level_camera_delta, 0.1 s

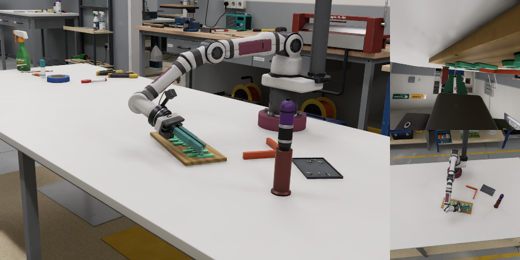R 23 408 1271, 74 37 -56, 60 0 80, 6. Camera 1213, 1 27 96, 100 -2 0

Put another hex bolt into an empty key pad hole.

R501501501499500499497
